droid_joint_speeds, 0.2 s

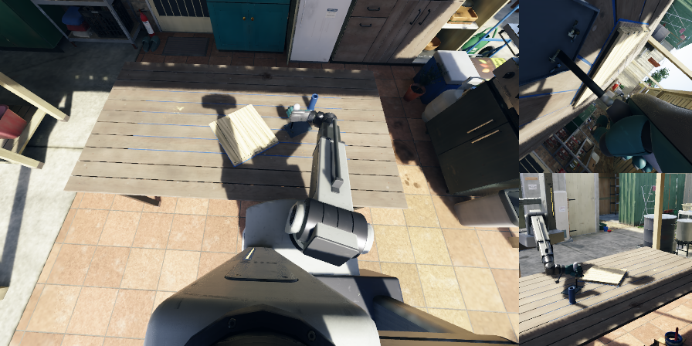R joints 16 64 129 87 -78 149, 705 32 123, 89 45 -5, -45 87 -18, 0, tips 35 65 102, 18 32 74, 5 29 74, -8 26 68, -19 27 68. Torso joints 690. Base. Camera 10 172 884, 36 1 -93, 3 -100 0

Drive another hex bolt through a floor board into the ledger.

[0.02, 0.01, 0.007, -0.01, -0.02, 0.01, 1.00, 0.000, 0.000, 0.000, 0.000, 0.000, 0.000, 0.000, 0.000, 0.000, 0.000, 0.000, 0.000, 0.000, 0.000, 0.000, 0.000, 0.000, 0.000, 0.00]
